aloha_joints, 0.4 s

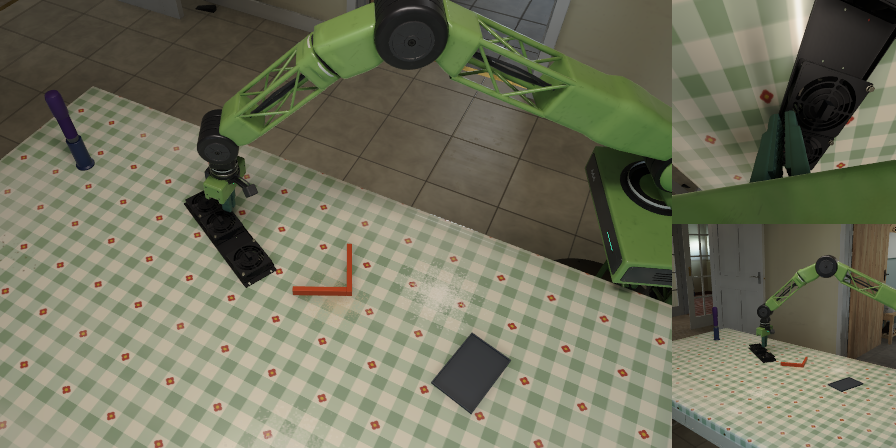R joints -5 60 72 -2 45 23, 1065 84 23, 6 -2 -100, 29 96 0, 6. Torso joints 605. Base. Camera 717 952 1084, 6 -62 -78, -100 -10 0
[-0.089, 1.039, 1.258, -0.035, 0.778, 0.408, 0.06, 0.605, 0.000, 0.000, 0.000]

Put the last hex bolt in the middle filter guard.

[-0.098, 1.053, 1.226, -0.065, 0.825, 1.074, 0.00, 0.605, 0.000, 0.000, 0.000]
